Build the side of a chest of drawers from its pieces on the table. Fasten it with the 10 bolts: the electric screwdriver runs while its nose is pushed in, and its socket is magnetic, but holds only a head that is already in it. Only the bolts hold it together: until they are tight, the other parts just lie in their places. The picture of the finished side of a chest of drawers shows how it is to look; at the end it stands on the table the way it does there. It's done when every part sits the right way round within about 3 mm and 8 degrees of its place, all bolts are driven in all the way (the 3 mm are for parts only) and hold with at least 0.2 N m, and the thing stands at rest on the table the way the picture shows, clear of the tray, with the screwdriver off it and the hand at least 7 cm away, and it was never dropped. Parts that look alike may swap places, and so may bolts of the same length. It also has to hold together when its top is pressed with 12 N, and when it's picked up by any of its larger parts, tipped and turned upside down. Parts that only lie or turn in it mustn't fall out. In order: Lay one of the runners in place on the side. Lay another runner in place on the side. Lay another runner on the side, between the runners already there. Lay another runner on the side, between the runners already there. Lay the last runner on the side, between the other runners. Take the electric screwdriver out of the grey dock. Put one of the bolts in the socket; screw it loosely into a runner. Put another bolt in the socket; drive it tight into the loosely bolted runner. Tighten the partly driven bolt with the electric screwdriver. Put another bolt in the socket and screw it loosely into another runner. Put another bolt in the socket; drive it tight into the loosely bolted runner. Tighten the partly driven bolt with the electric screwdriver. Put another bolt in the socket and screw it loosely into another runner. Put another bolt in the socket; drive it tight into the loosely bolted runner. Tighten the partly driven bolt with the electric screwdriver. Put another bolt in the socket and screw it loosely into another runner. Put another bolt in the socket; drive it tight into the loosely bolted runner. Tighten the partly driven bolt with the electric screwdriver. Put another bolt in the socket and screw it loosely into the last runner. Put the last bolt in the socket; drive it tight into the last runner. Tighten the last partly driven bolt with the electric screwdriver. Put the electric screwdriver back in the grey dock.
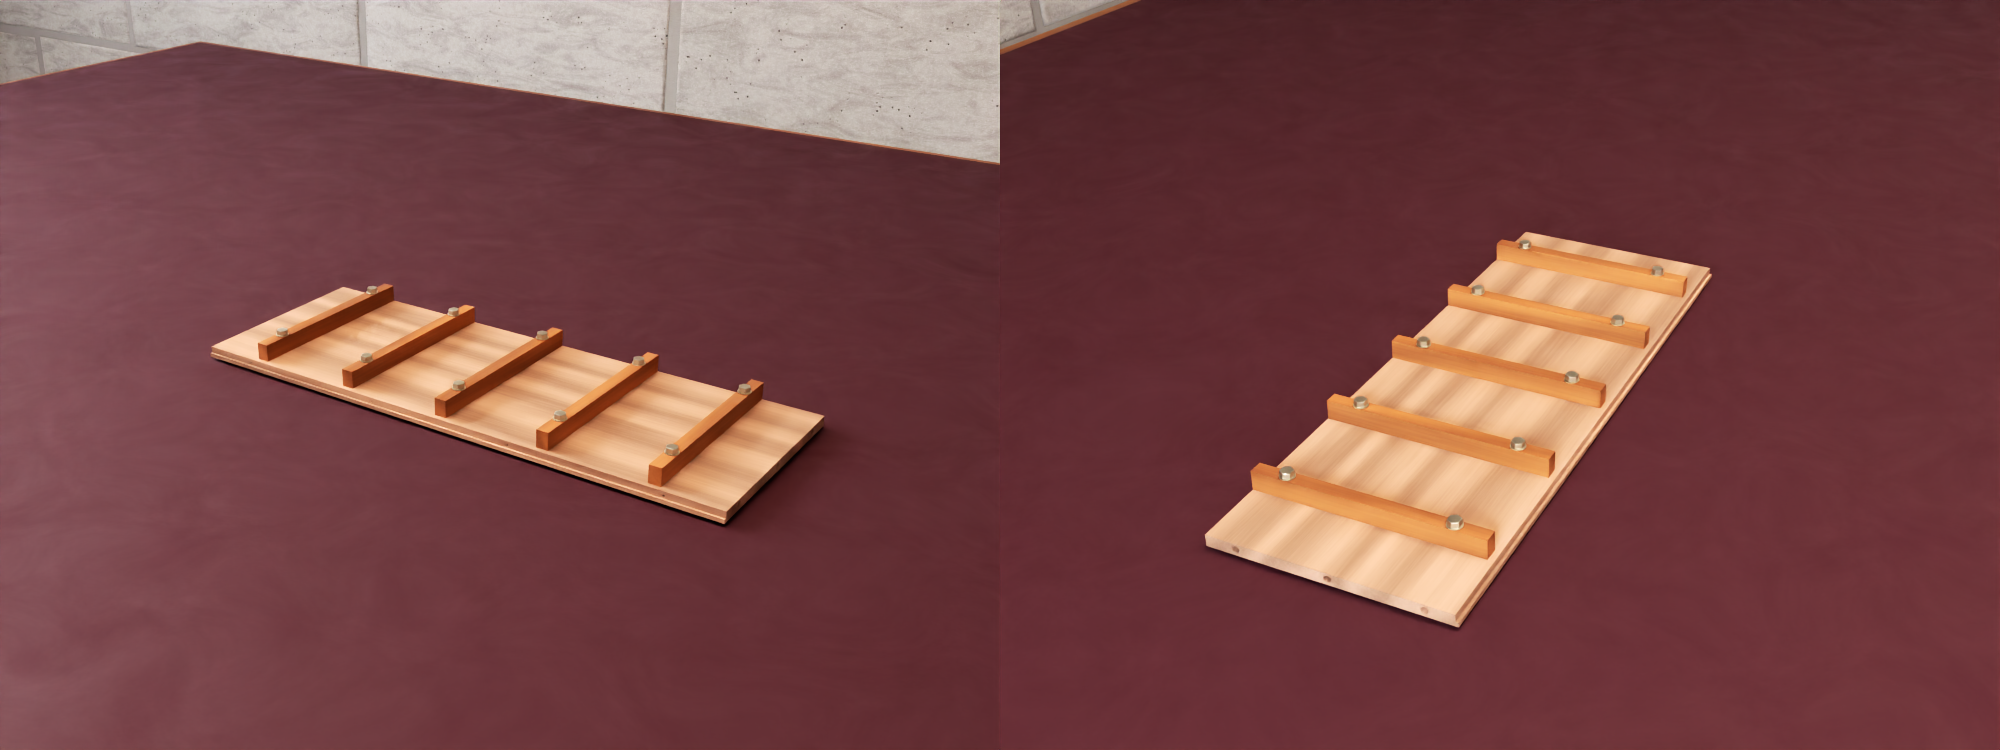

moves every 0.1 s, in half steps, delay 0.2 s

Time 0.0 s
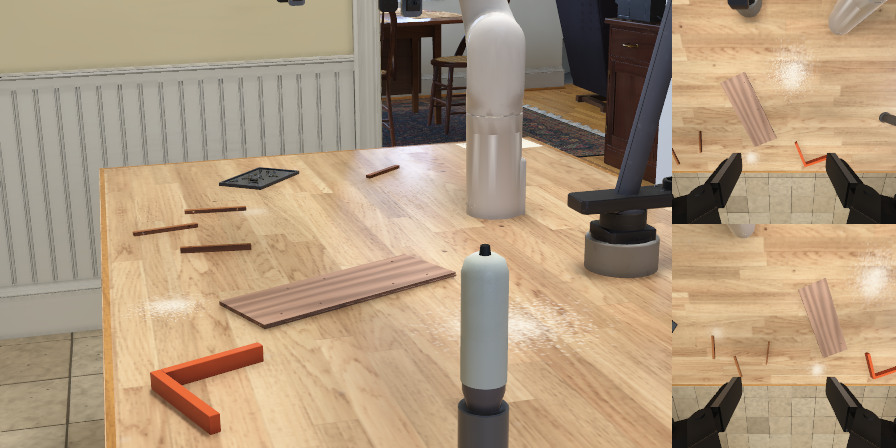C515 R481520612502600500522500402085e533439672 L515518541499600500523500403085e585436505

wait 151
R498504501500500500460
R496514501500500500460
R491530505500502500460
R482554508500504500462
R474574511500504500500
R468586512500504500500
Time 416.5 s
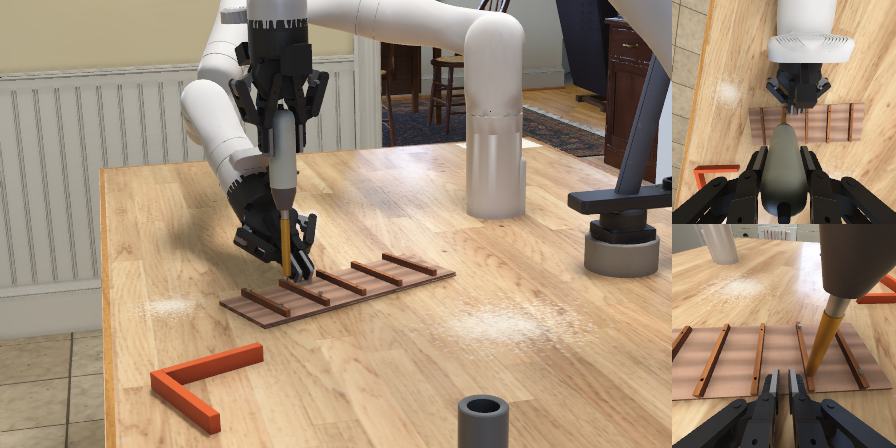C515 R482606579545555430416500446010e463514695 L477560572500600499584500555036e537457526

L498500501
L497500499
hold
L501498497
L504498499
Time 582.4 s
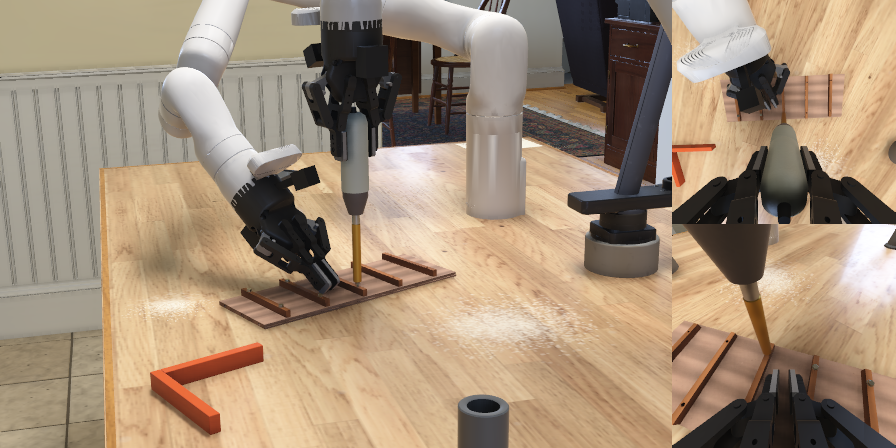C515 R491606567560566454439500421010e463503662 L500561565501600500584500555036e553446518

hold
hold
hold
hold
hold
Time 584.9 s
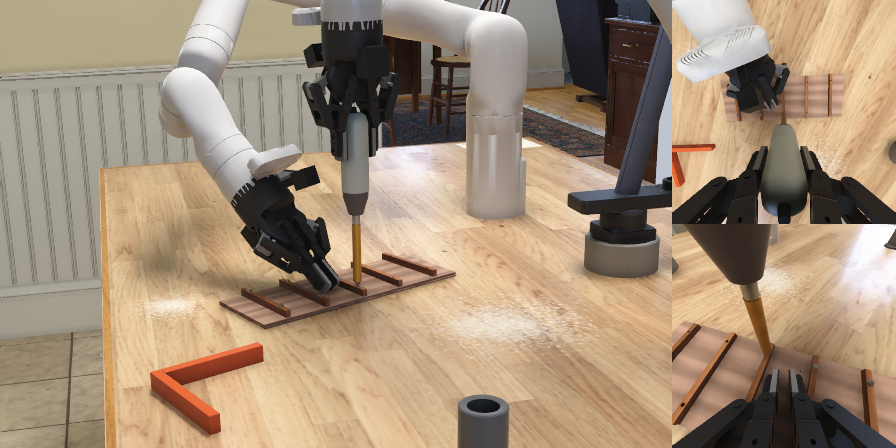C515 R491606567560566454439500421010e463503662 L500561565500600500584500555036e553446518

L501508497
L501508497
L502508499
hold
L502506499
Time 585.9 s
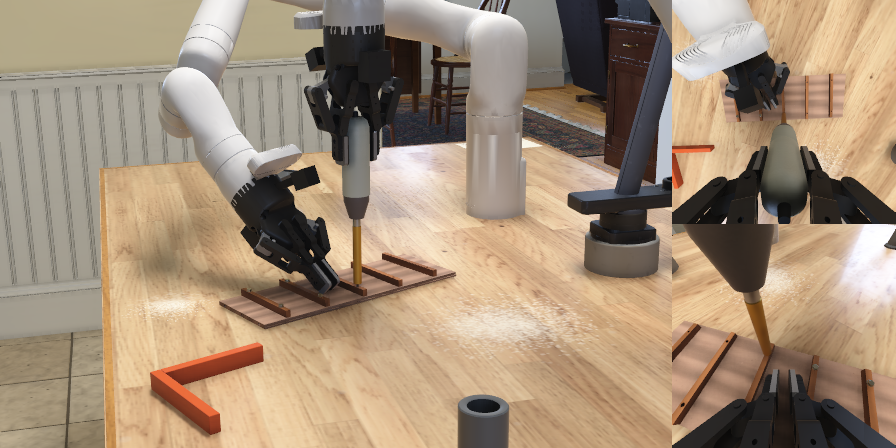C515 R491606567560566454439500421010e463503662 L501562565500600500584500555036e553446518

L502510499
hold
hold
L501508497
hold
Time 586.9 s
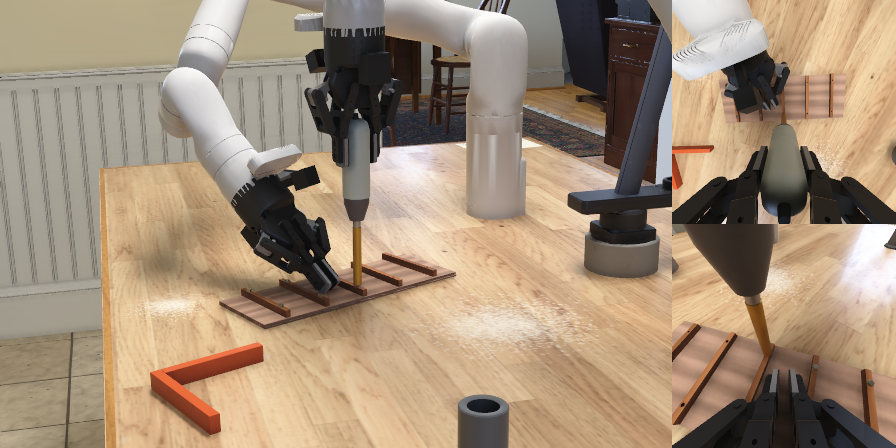C515 R491606567560566454439500421010e463503662 L501563565500600500584500555036e553446518

L502510499
hold
hold
hold
L501510497
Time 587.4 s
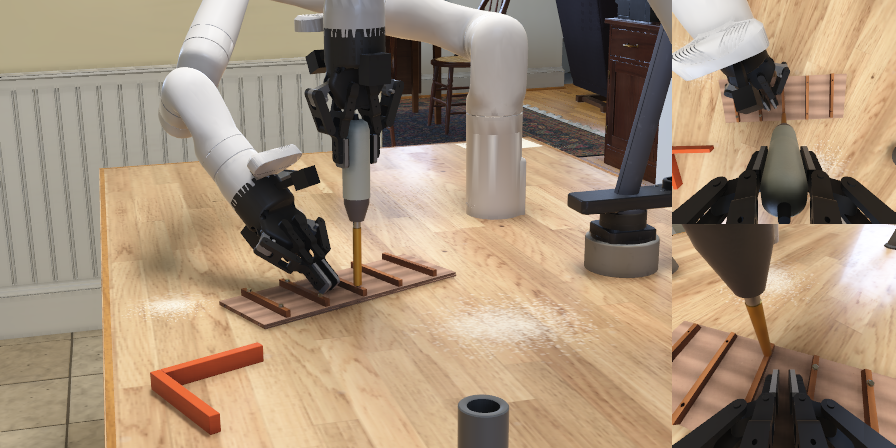C515 R491606567560566454439500421010e463503662 L501563565500600500584500555036e553446518

hold
hold
hold
L502510499
hold
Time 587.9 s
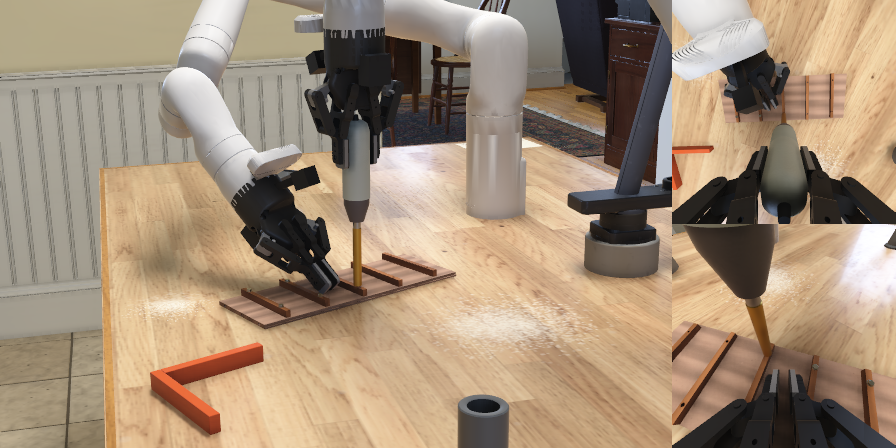C515 R491606567560566454439500421010e463503662 L501563565500600500584500555036e553446518

hold
L501510497
hold
hold
hold
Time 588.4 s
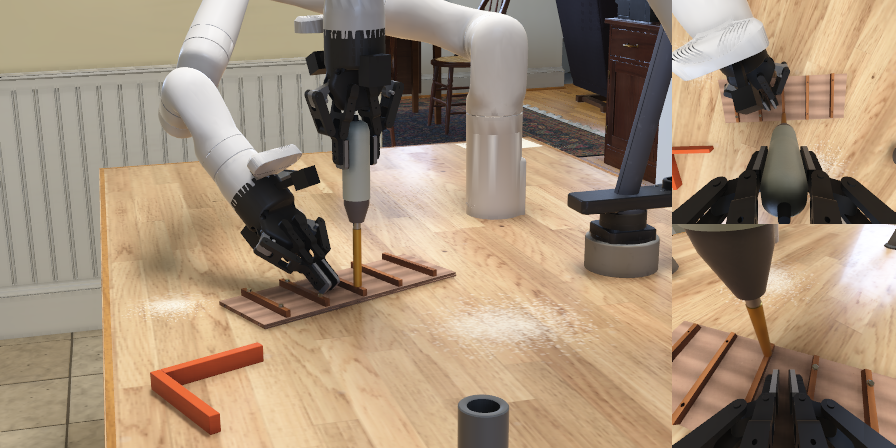C515 R491606567560566454439500421010e463503662 L501563565500600500584500555036e553446518

hold
hold
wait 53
L500506500
L498498501
L498490501
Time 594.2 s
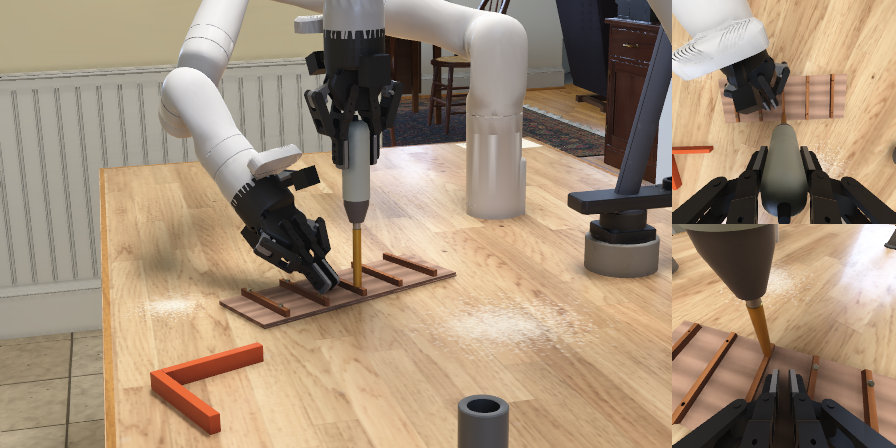C515 R491606567560566454439500421010e463503662 L501563565500600500584500555036e553446518

L498484501
L500476500
L498468501
R499502504 L499472503
R497488505 L500478500
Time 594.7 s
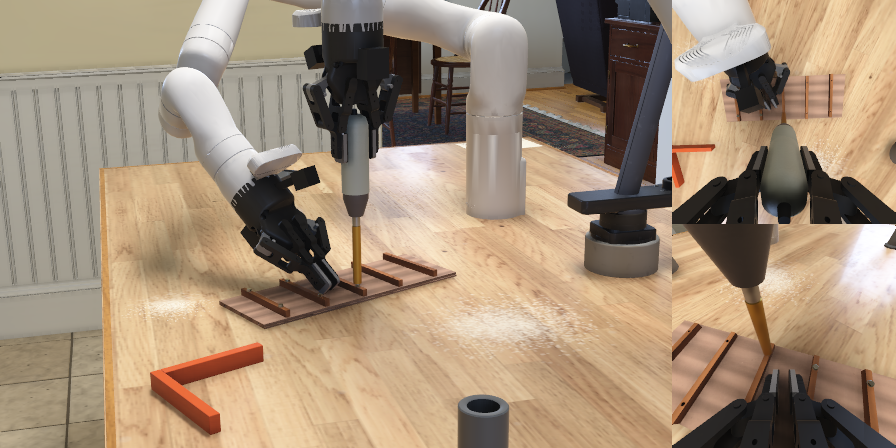C515 R491606567560566454439500421010e463503662 L500560565500600500584500555036e554446518

R490464509 L500482500
R480440515501500502500 L500488500
R465442534 L498492501
R454454553503496501500 L500494500
R454472574504494505500
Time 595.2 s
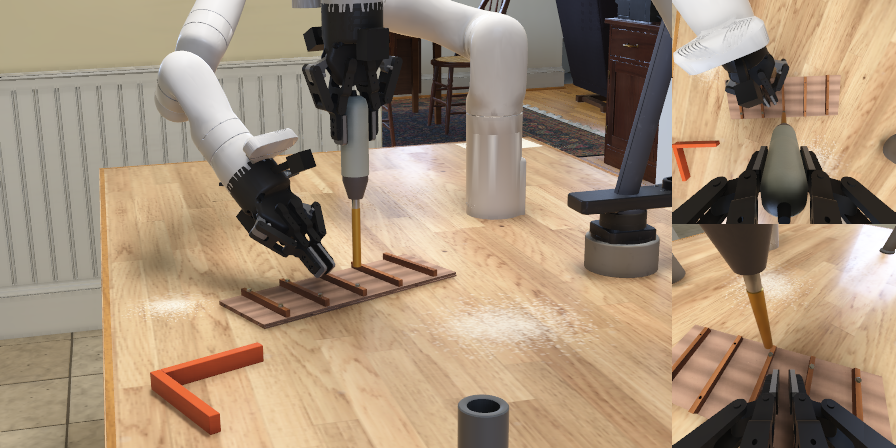C515 R488599570559567455439500421010e465498664 L500555565500600500584500555036e555445517

R463488588507490508500
R469500598508490512500
R471502600508488512500
R472504602510488511500
R474504603511486513500
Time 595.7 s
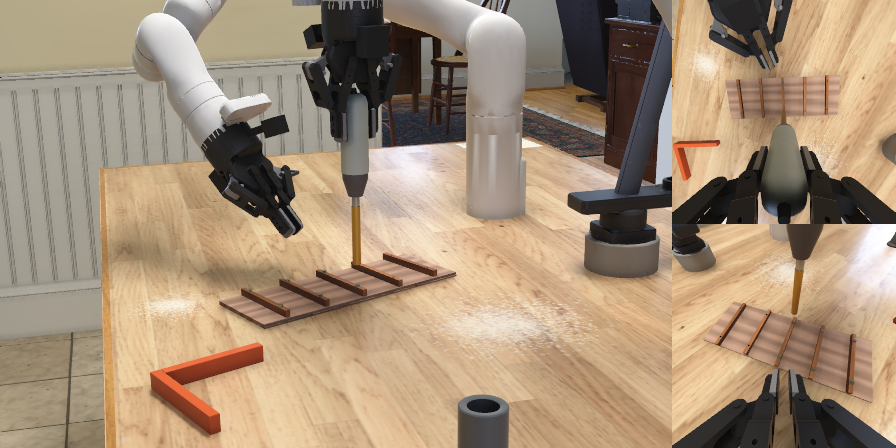C515 R478593590557573461444499417010e469490675 L500555565500600500584500555036e556444517

R474504601509486514500
R474504601509488514500
R473504599509488514500
R473502599509488514500
R474502601508488512500
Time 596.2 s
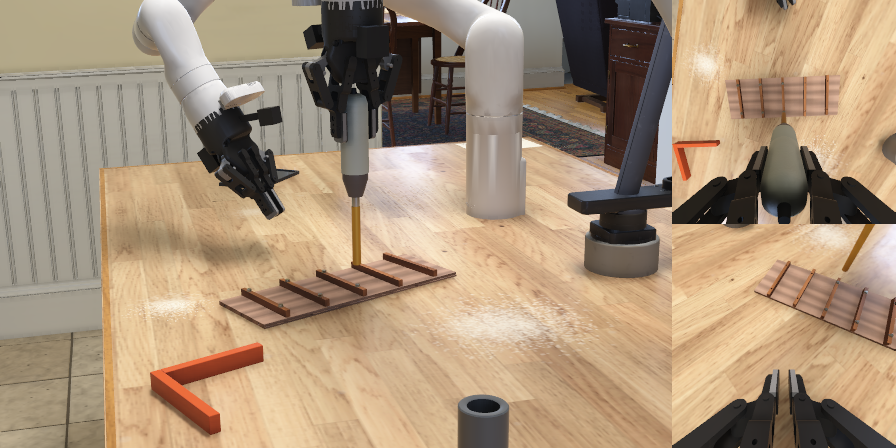C515 R471593614552581472453499412010e475483686 L500555565500600500584500555036e556445517

R474502601507488515500
R474502601507488515500
R474502601507488515500
R474502603507488515500
R476504600505488515500
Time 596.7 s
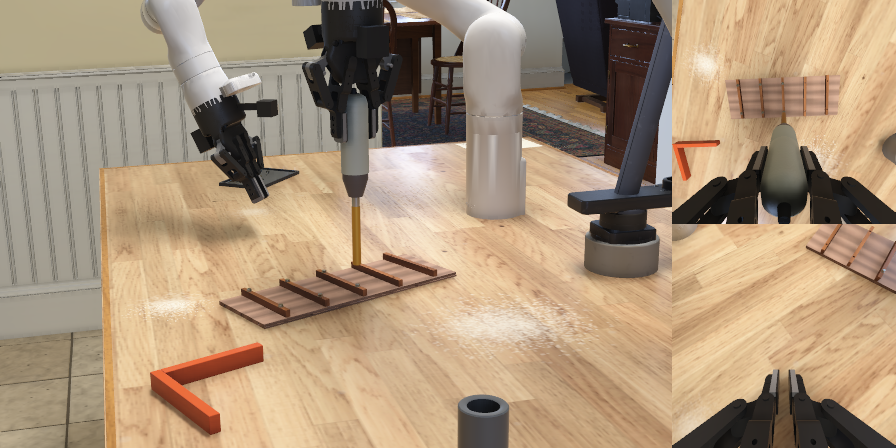C515 R464594642542589482463499407010e483477696 L500555565500600500584500555036e556445517

R476502600505488515500
R473502599505488515500
R475502598505488515500
R474502601505488515500
R472502602506488517500
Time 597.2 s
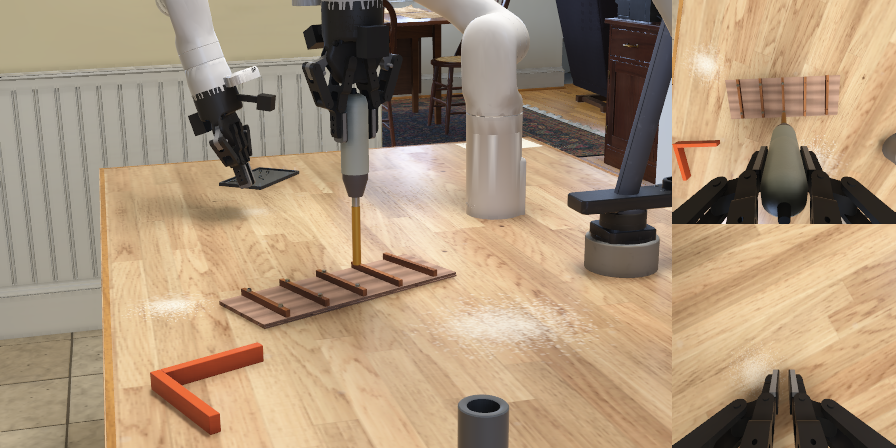C515 R457594669531595491473499404010e491473708 L500555565500600500584500555036e556445517

R473502599506488517500
R473500599503488516500
R474500601503488516500
R473502604503488516500
R474504601503488516500
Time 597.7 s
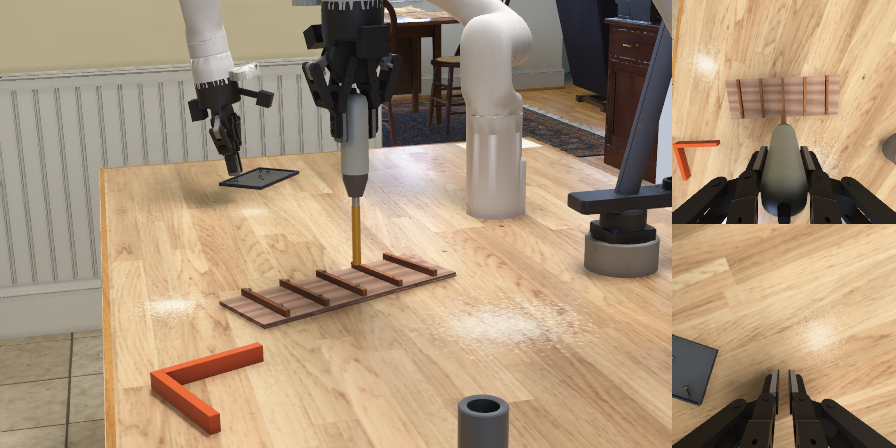C515 R449595699517599497486499401010e500472719 L500555565500600500584500555036e556445517

R475510597501490515500e532530561
R476516590502492512500e530550574
R480524576501496508500
R483526558501498504500
R488524542
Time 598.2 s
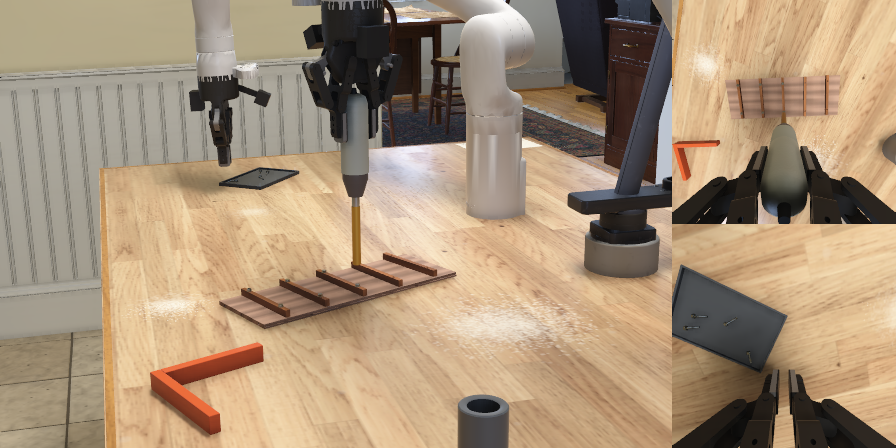C515 R442597725504600499496500400010e509479734 L500555565500600500584500555036e556444517

R493516525
R495508512
hold
R499500498
hold
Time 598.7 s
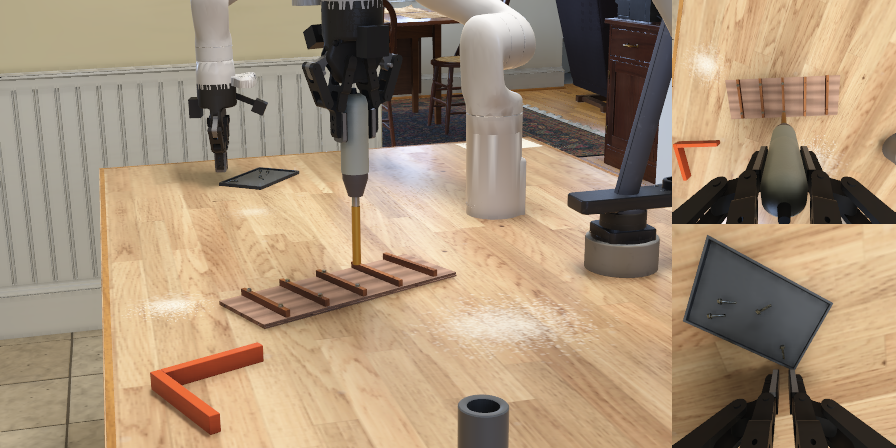C515 R439602736502600500497500400010e509485740 L500555565500600500584500555036e556445517

hold
hold
R500500500
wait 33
R502500499499500504500e514504512
R503500501499500509500
R508504504501502516500e544498526
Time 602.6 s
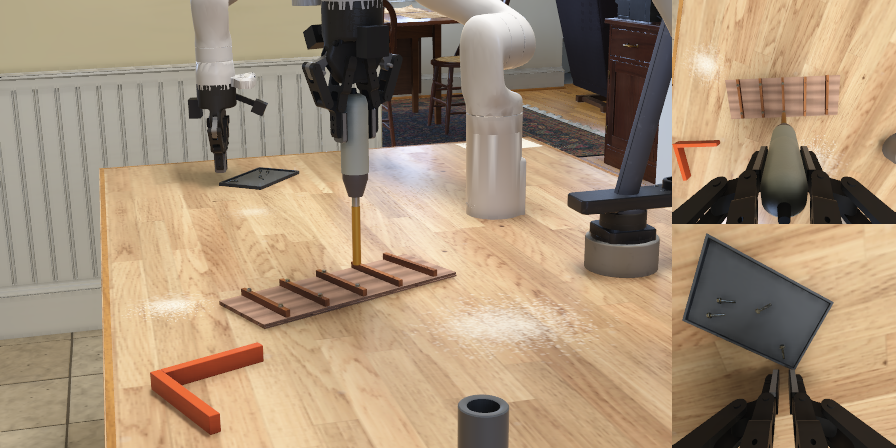C515 R439602735502600500497500400010e509485740 L500555565500600500584500555036e556445517

R508504499501502523500
R511504501500502527500
R511502501502502531500
R513504502502502531500e566480514
R513504500502502531500e562488518
